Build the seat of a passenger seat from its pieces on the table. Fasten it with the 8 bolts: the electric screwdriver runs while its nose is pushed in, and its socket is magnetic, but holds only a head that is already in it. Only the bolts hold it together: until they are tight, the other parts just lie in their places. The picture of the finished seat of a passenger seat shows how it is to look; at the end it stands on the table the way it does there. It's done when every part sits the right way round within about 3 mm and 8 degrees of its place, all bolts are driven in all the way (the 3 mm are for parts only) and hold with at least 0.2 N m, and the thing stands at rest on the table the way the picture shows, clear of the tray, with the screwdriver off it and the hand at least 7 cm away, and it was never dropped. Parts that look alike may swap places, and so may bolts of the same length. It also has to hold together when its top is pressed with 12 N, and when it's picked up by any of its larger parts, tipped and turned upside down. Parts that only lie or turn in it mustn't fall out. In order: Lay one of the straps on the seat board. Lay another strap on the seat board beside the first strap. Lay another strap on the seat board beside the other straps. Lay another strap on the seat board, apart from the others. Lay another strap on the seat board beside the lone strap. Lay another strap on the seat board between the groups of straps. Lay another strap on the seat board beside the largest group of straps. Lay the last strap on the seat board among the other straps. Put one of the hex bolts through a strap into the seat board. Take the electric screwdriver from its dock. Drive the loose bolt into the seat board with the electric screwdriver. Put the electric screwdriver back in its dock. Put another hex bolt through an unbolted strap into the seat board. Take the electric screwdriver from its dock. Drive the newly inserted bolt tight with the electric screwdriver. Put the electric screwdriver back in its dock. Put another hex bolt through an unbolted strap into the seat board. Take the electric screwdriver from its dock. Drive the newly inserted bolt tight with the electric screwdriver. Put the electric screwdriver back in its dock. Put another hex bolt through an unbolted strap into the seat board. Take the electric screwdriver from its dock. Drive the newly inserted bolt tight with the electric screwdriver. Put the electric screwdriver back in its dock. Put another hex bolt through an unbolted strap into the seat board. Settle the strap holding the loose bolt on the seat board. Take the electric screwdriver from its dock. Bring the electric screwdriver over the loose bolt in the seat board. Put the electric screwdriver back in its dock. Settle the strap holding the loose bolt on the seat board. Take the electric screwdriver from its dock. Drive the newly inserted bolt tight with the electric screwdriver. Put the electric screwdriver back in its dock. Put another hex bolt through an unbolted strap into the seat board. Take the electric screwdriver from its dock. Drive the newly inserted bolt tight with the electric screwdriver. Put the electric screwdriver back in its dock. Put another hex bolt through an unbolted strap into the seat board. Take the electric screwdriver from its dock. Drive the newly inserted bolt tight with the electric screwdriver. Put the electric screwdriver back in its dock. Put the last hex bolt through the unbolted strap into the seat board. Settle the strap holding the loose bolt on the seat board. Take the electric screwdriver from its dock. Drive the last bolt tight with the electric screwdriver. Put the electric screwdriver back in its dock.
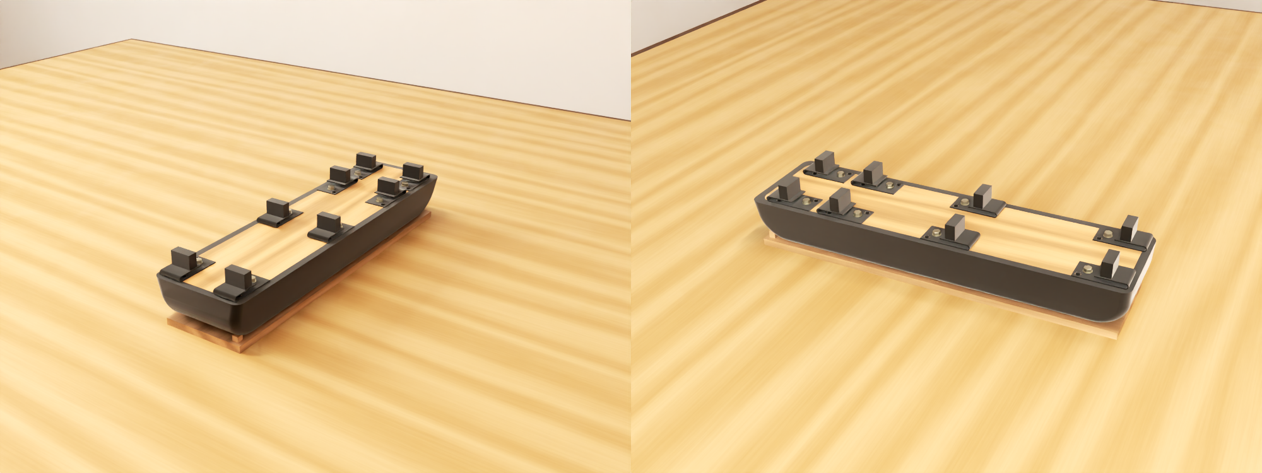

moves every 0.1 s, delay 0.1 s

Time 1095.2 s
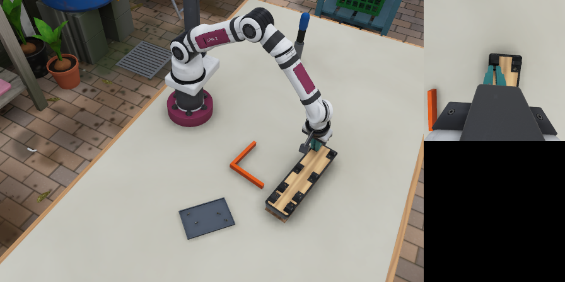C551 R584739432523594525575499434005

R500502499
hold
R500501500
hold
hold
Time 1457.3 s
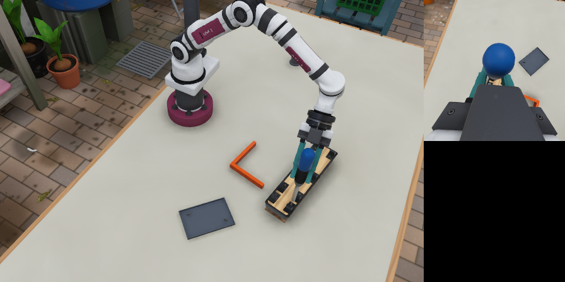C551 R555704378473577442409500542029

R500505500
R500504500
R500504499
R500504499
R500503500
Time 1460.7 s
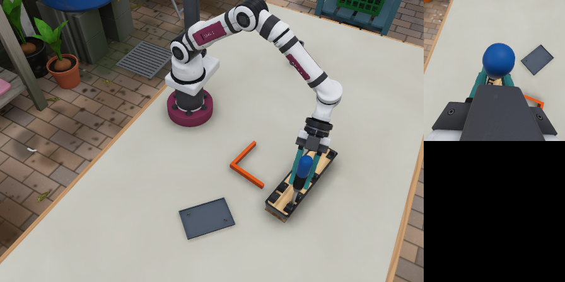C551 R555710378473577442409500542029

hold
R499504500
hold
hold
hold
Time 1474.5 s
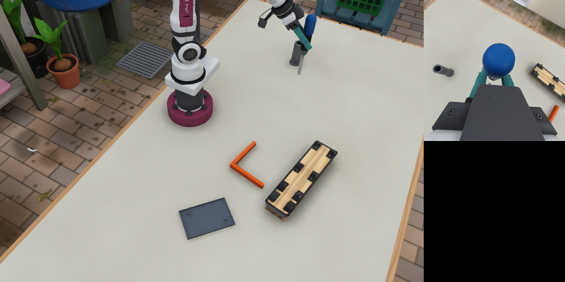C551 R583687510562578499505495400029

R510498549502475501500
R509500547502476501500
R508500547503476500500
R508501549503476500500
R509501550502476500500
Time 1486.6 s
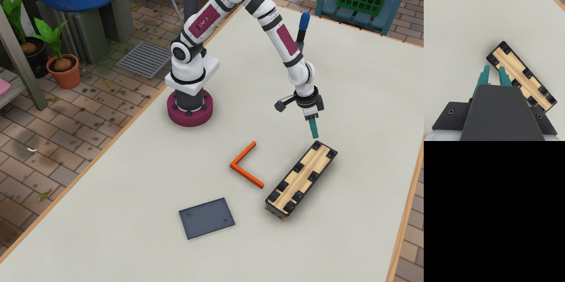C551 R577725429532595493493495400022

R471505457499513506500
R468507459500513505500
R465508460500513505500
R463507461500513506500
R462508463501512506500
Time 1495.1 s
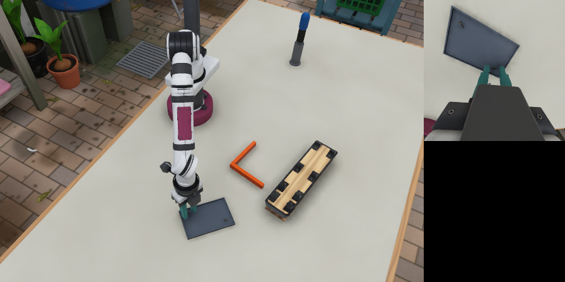C551 R481748378500600500424500435019

R500505500500498500497
R500506500500498500500
R500505500500498500500
hold
R500501501
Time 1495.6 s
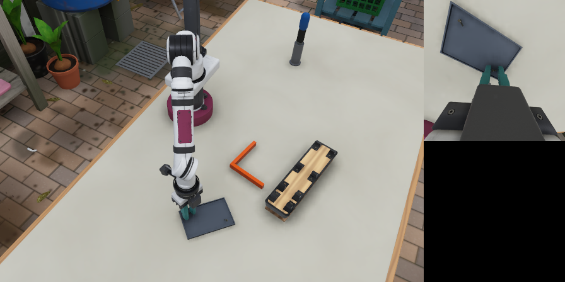C551 R481750378500600500426500433016

R500501501500499500497
R500500500
R500500500500500500497
hold
R500500500500500500497
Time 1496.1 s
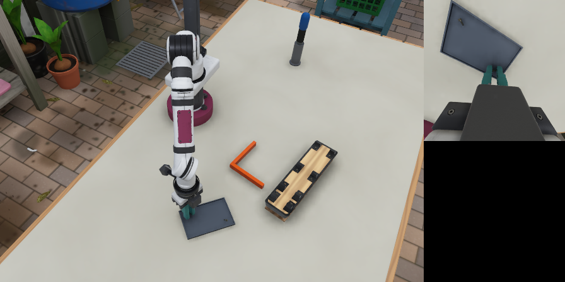C551 R481750378500600500426500432006

hold
R499501500500500500497
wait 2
R500502500
hold
R500502500500500500507
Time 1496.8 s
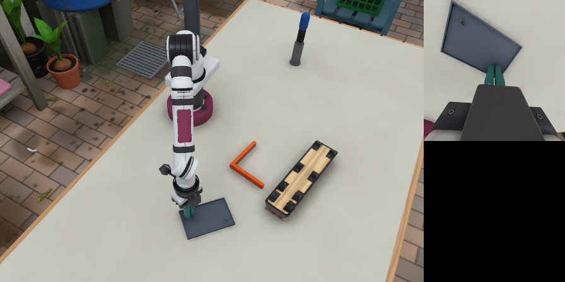C551 R481749378500600500426500432002

hold
hold
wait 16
R500502500500500500514
hold
hold
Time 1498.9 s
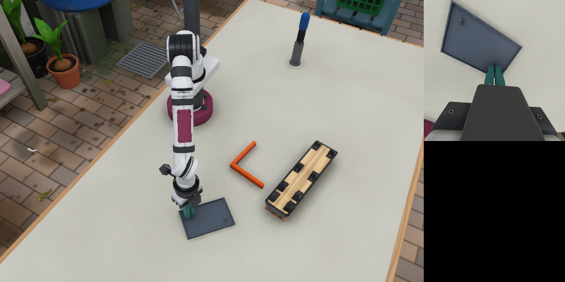C551 R481750378500600500426500432015

hold
R500500500499500500504
R500497500
R499493499500500500500
R499491499
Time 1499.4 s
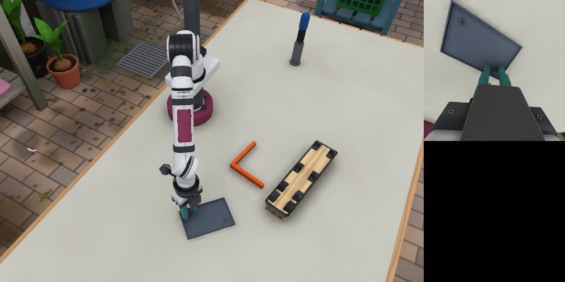C551 R481749378500600499426500432020

R500492500
hold
hold
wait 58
R500498500
R500494500500499500500
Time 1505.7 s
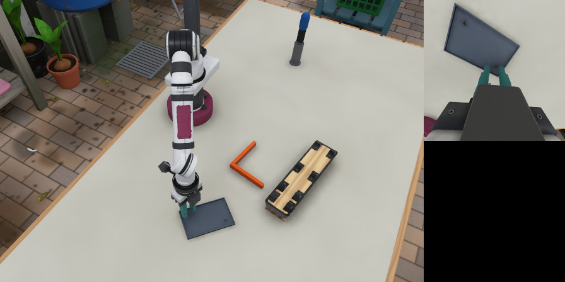C551 R481746378500600500426500432020

R500489500500491500500
R500487500500474500500
R499488500500461500500
R499491500500456500500
R499495500500455500500
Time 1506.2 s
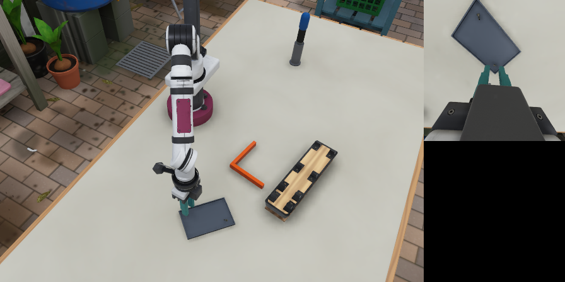C551 R480740378500600499462500408020

R498498500500455500500
R498501500500455500500
R498504501500455500500
R498508501500459500500
R499514500500469500500
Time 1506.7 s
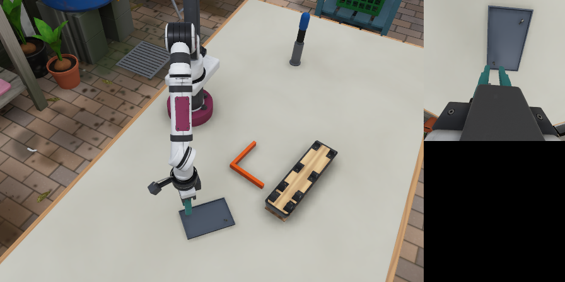C551 R480741378501600500551500414020

R500516499500480500500
R500511500500491500500
R500506500
hold
hold
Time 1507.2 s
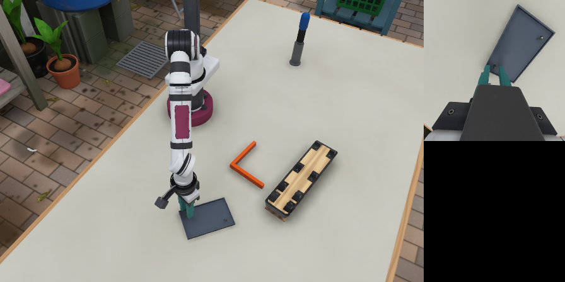C551 R480747378501600500566500425020

hold
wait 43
R500501500500499500497
R500503500500498500500
R500505500500497500500
R500507500500496500497
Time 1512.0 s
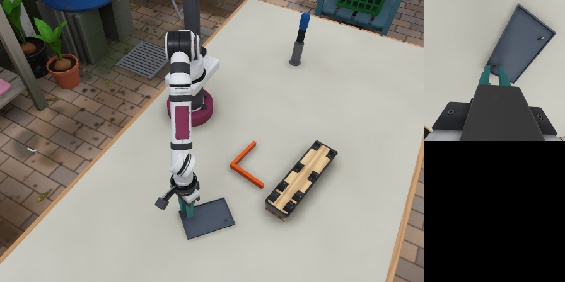C551 R480748378501600500567500426017

R500507500500497500500
R500506500499498500497
hold
R500503499500499500500
R500503499500499500497
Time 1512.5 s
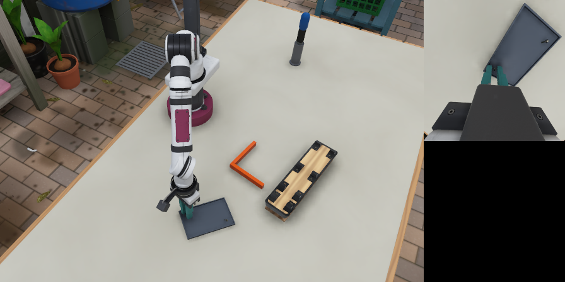C551 R480750379500600500570500428012

hold
R501503498499500500497
hold
hold
hold
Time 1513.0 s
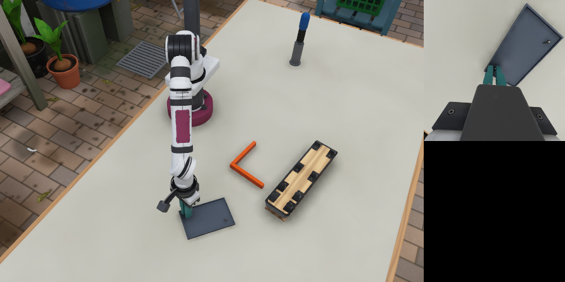C551 R479750379500600501570501429006

hold
hold
hold
hold
hold
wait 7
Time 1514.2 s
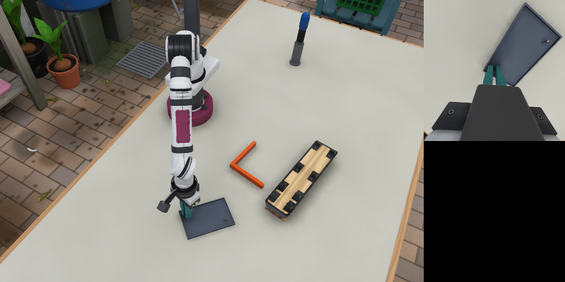C551 R480750378500600500570500429006

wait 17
R501500500
R501495500
R502488499500504500500
R506482497500512500500
R510487495500521499500
R511500494500529499500
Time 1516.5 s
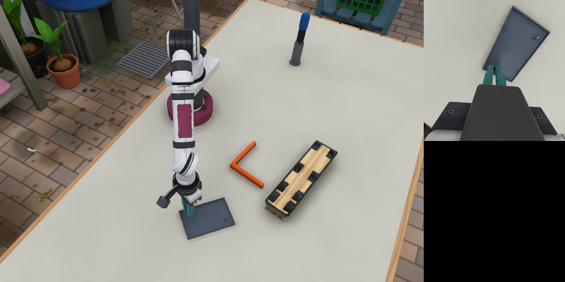C551 R482744377501600500557500418006

R509511496500531500500
R505514497500525500507
R501511499500515500500
R499507500500507500500
R500503500
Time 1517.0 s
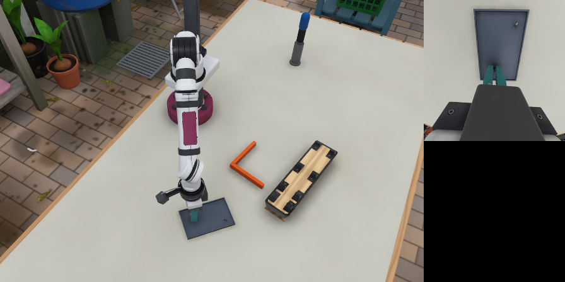C551 R484750376500600500522500402006

R500501500
R500501500500500500515
R500500500500500500506
R500497500500500500497
R501491501
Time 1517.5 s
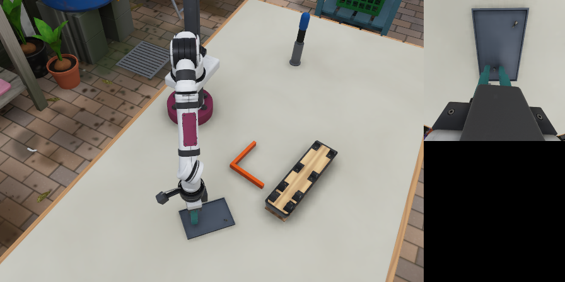C551 R484750376500600500522500402012

R502487501499500503500
R502488501498500508500
R502491501497500515503
R502495500495500522500
R501498499494500527500
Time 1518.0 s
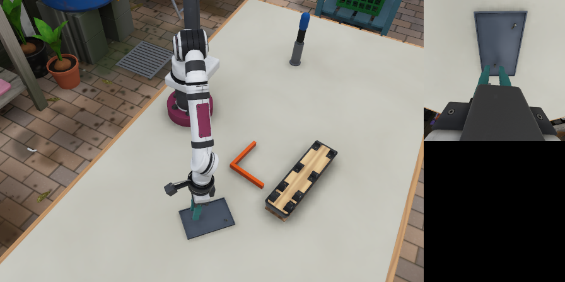C551 R485744376474596494521500402020

R500500499493500530500
R499501499493500532500
R499504499492500532500
R499505499492499530500
R499505499494499524500
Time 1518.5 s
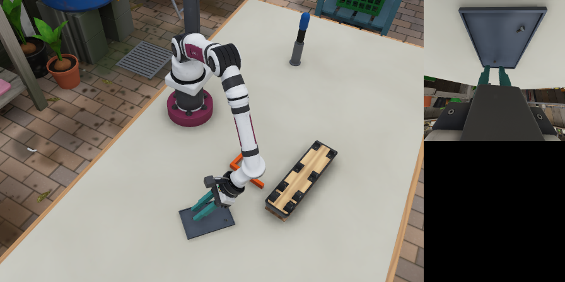C551 R485745376430569484522500402020

R499504500496500516500
hold
R499500500500500502500
hold
hold
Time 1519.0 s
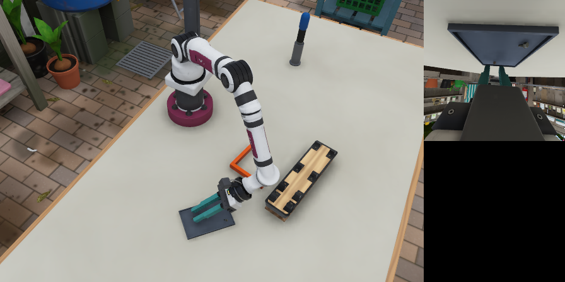C551 R485746376420558482522500402020

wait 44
R500500500500500500497
R500502501500498500500
R500503501500496500500
R500504500500494500497
R500505500500493500500
R500504500500494500497
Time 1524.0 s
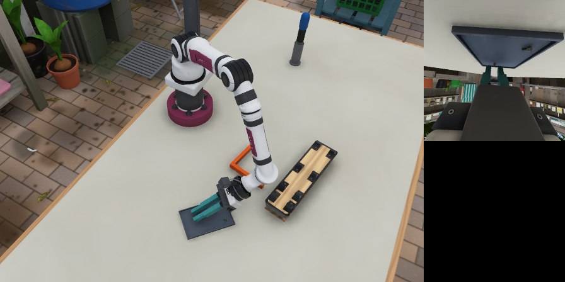C551 R485748376422558476530500405014

R500503499500496500500
hold
hold
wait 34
R499500500
hold
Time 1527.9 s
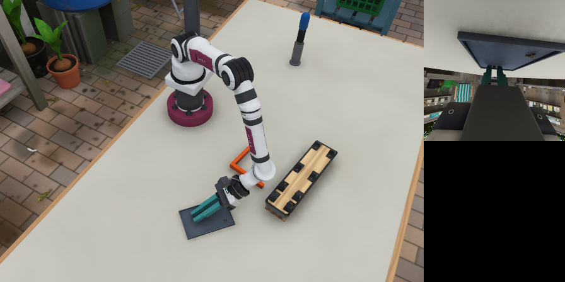C551 R484749376423558473533500406011

hold
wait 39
R500500500500500500497
R500500500500500500508
hold
R500499500500500500497
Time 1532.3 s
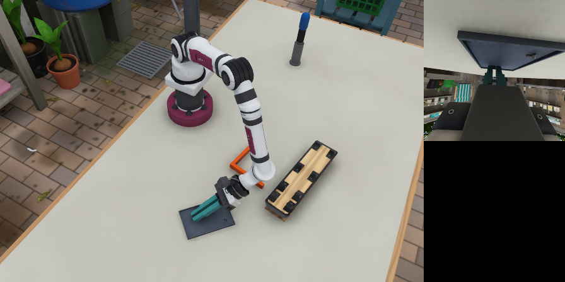C551 R484749376423558473533500406009

R500499500500500500497
R500500500
hold
hold
hold
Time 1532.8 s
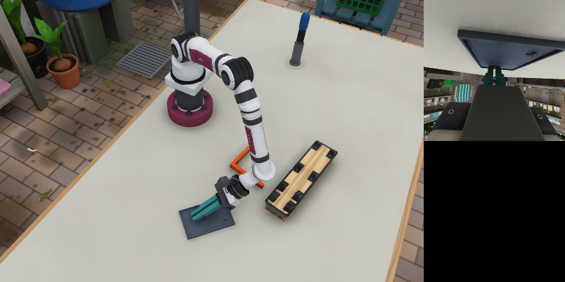C551 R484748375423557473533500406005

hold
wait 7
R500499500500500500497
R501494500
R507487502497502498500
R523482506488507491505
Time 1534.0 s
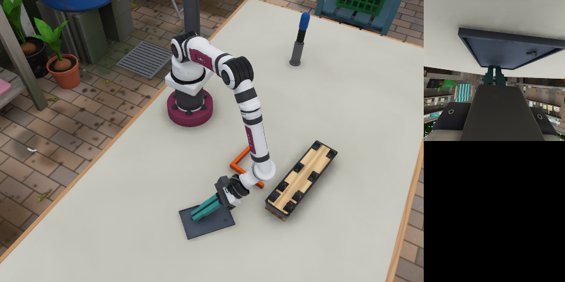C551 R486746376423558472532498405004

R537480508479513484505
R543481508473520479500
R543484507470524475500
R543487507471526473500
R542489507473528472500
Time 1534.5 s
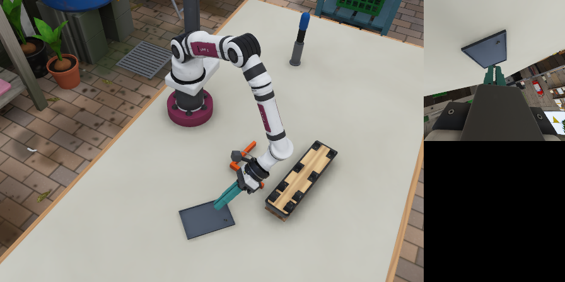C551 R505737379435568466493451413005

R542490508475530471500
R542491509477532471500
R543492509479533471500
R543493508482535472500
R541494508485536472500
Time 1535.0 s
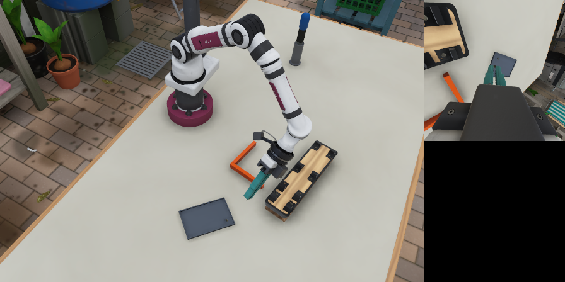C551 R528731384454581464425443466005

R542496507486537472500
R544497507488539473500
R546499507491540475500
R548503508494540477500
R545508508495535480500
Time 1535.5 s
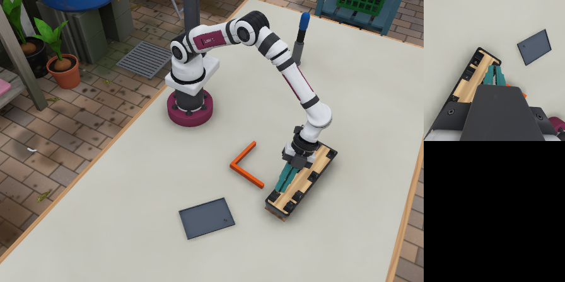C551 R555730389473592473413488547005

R533513506497522487500
R521515504499511493500
R511512502
R504508501
hold
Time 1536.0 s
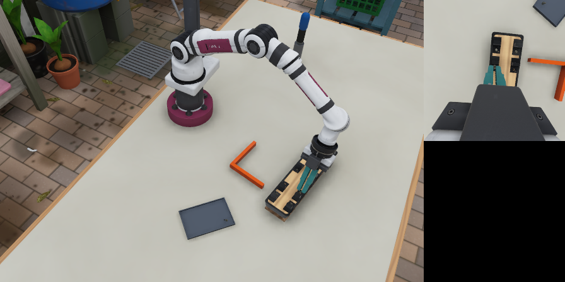C551 R565736390478594476424500565005

R500502500
hold
R500500500
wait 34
R500501501
R500503502
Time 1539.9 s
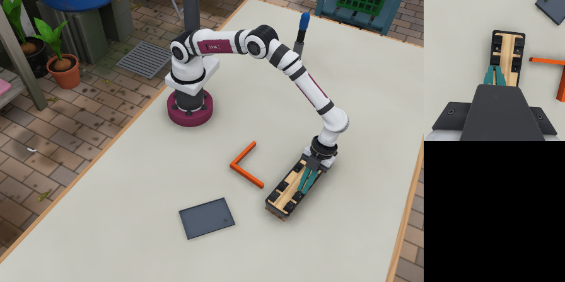C551 R565737391479595476424500565005

R500504503
R500504502
R500503501
R500502501
R500502501
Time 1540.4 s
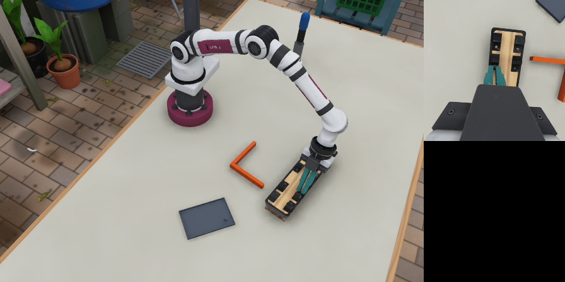C551 R565738392478595476424500565005

R501502501
R501502501
R501502500
hold
R500501500
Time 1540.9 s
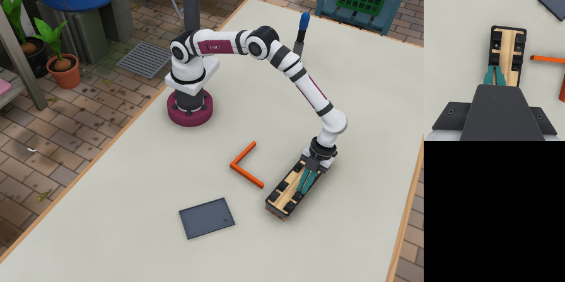C551 R566739392478594475424500565005

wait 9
R499501499
R498502499
hold
R498501500
R497501499
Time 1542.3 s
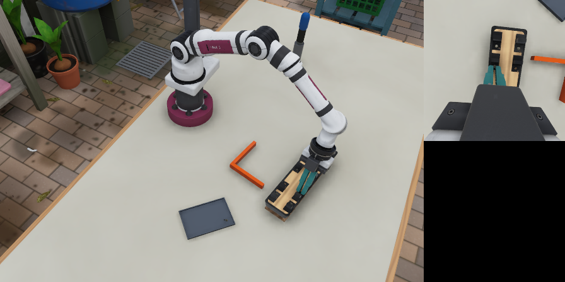C551 R565740392479595475424500565005

hold
R498501499
R499501499
R500501499
hold
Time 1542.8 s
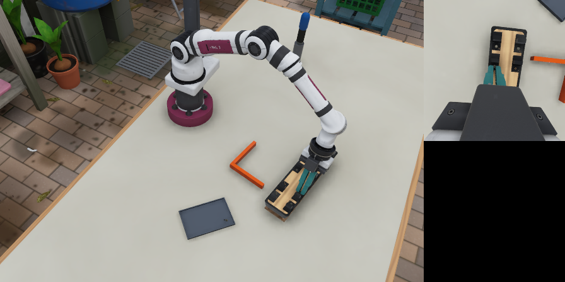C551 R565740391479595476424500565005

R501501500
R502501500
hold
hold
R501501500
